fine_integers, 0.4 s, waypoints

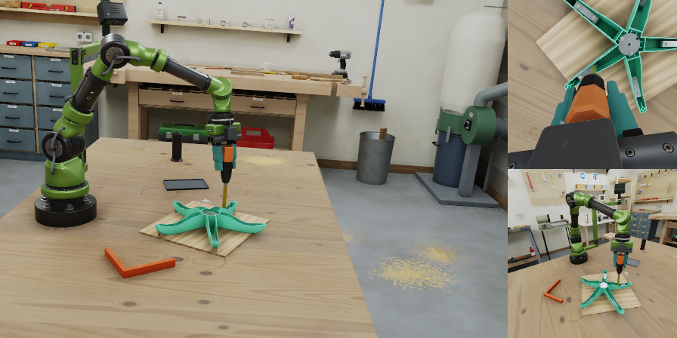R 451 53 172, 11 -14 -98, -77 -64 0, 36. Camera 527 -1404 626, 1 95 -30, 100 2 7
45147,5272,17234,27657,-12984,2454,3581

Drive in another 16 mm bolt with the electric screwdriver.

45147,5271,16834,27657,-12992,2445,2581
